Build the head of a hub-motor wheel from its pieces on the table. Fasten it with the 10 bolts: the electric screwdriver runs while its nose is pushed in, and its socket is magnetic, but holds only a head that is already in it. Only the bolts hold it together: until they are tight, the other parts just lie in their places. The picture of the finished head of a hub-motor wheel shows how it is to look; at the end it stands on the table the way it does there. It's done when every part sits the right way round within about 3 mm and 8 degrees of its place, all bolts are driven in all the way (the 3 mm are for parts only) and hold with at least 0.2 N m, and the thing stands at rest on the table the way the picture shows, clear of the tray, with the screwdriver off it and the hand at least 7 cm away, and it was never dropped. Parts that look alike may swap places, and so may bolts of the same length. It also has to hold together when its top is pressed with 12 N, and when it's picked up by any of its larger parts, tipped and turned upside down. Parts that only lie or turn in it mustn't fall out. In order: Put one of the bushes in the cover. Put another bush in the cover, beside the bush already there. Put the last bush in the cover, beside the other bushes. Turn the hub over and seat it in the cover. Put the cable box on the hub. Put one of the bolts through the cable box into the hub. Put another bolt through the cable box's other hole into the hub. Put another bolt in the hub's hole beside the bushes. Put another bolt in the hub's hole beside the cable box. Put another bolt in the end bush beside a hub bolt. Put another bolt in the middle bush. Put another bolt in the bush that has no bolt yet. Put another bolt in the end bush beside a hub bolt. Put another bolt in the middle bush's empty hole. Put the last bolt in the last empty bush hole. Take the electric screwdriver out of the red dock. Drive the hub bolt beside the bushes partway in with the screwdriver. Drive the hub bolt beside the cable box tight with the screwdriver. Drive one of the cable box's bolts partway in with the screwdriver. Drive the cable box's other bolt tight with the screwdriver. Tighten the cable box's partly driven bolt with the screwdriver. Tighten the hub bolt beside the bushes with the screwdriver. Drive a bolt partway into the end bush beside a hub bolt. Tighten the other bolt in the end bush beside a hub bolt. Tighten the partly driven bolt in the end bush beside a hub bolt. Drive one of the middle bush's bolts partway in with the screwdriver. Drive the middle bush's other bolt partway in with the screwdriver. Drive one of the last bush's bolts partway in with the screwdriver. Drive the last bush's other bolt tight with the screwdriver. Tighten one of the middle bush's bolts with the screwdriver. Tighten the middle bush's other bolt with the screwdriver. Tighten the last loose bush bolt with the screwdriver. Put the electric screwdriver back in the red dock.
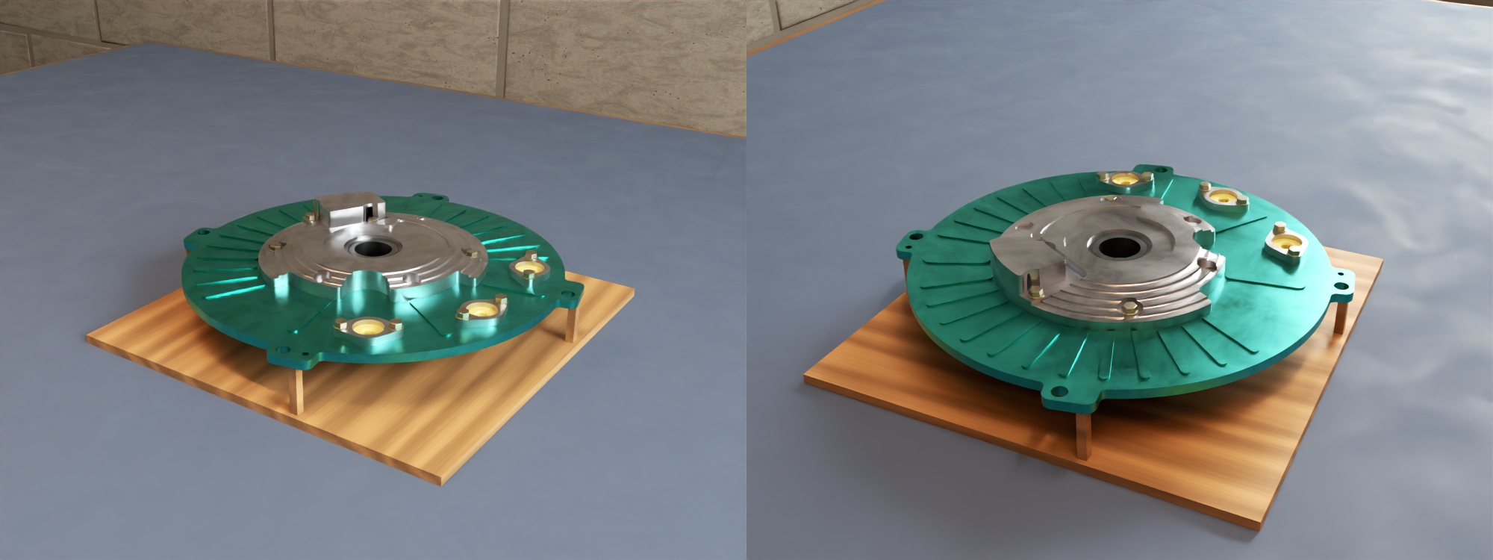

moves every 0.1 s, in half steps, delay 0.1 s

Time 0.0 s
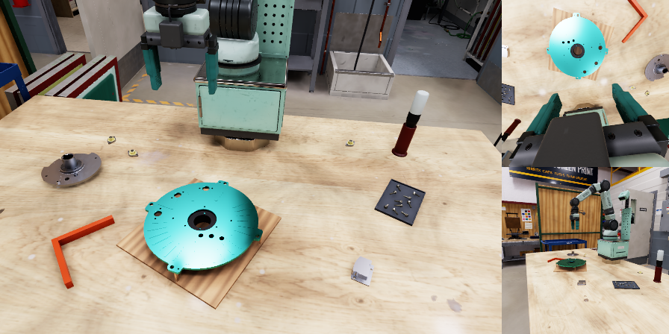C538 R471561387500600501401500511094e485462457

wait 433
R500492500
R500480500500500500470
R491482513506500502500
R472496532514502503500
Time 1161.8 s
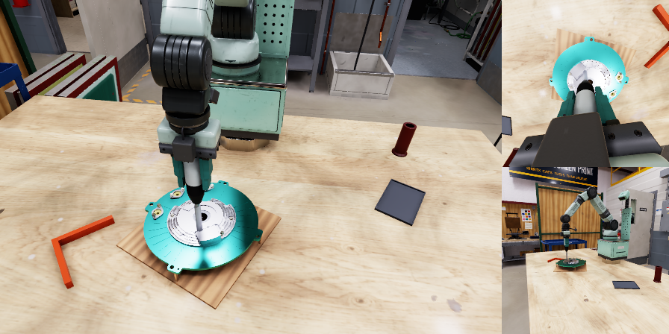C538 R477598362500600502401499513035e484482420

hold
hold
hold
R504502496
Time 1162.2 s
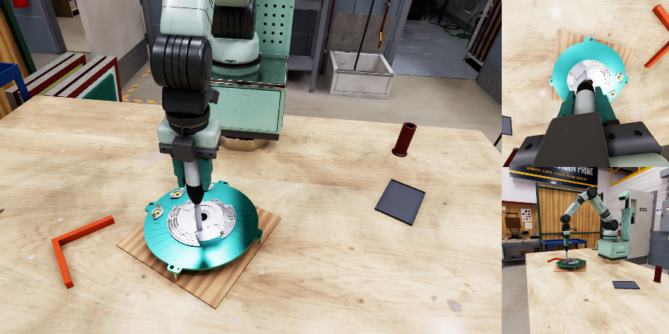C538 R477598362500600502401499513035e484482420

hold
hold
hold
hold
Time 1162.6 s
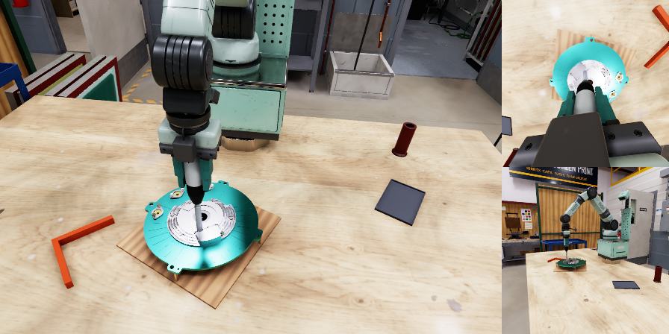C538 R477597362499600502401499513035e484482420

hold
R502502498
hold
hold
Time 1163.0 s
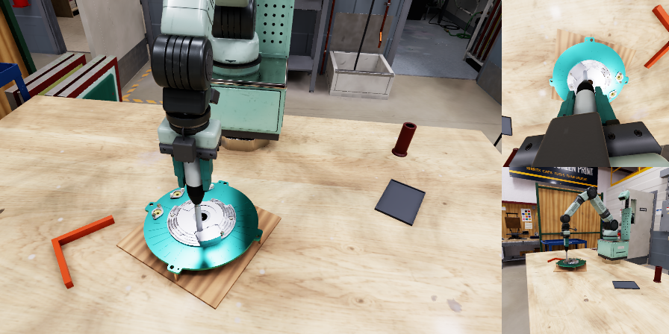C538 R477597362499600502401499513035e484482420

hold
hold
hold
hold
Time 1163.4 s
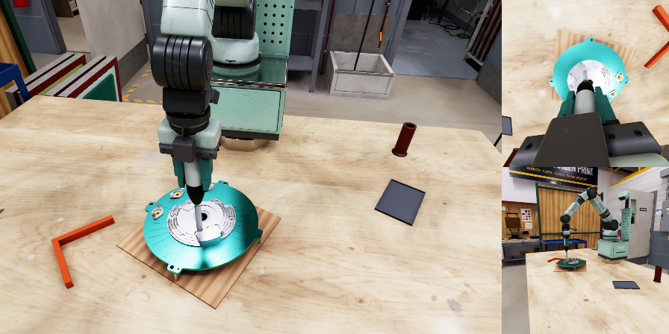C538 R477597362499600502401499513035e484482420

hold
hold
hold
hold
R504502498
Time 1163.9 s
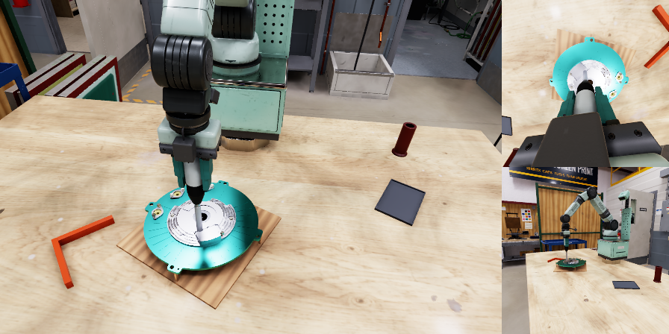C538 R477597362499600502401499513035e484482420

hold
R504504498
hold
R502504500
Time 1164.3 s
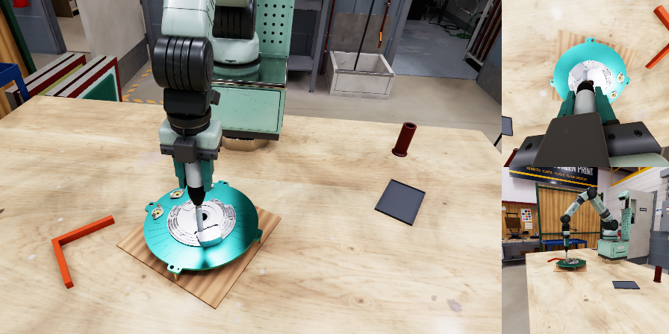C538 R477598362500600501401500513035e484482420

hold
R502504502
R500504502
hold
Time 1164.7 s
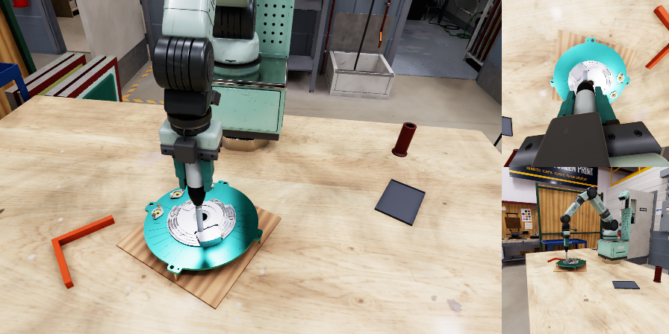C538 R477598362500600501401499513035e484482420

R498506500
hold
hold
R500504498
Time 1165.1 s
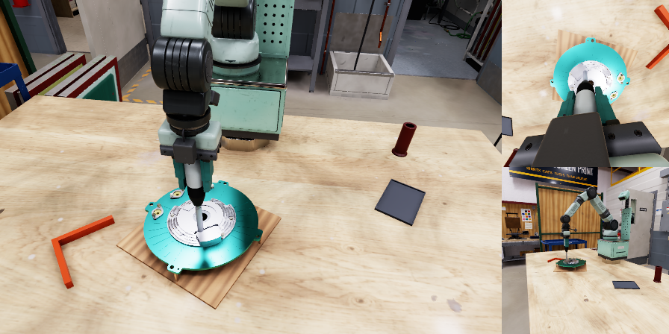C538 R477598362500600501401500513035e484483420

hold
R502506498
R502506500
hold
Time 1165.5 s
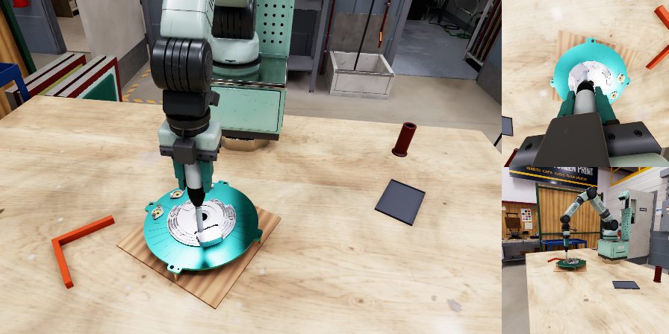C538 R477598361500600501401500513035e484483419

R502504502
hold
R500506502
hold
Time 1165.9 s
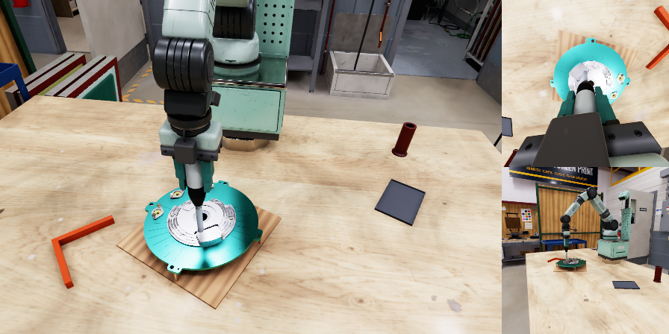C538 R477598361500600501401500513035e484483419

hold
hold
hold
hold
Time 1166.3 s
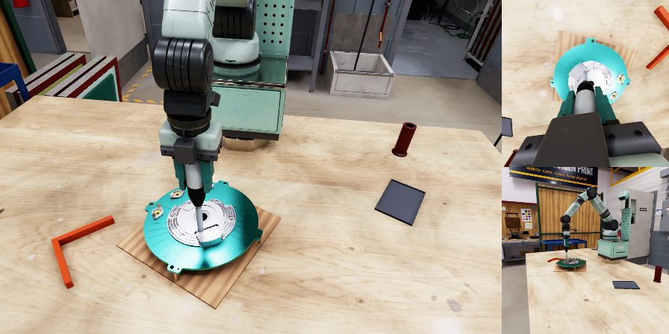C538 R477598361500600501401500513035e484483419

hold
hold
hold
hold
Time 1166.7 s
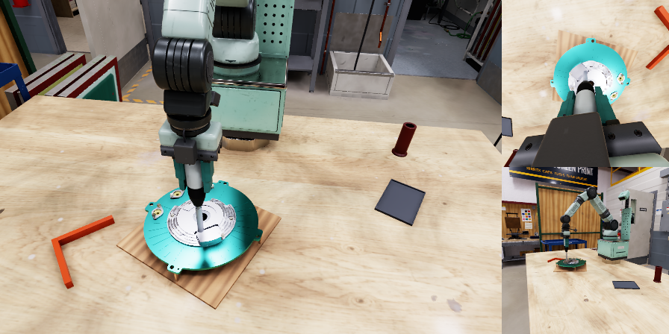C538 R477598361500600501401500513035e484483419

hold
hold
R498504502
R498504504
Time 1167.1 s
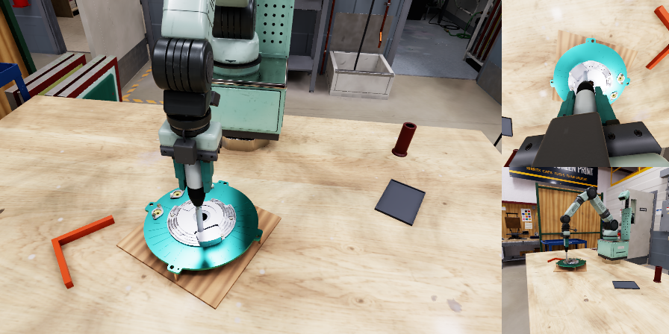C538 R477598361500600501401500513035e484483419

R496504506
R496502506
hold
hold
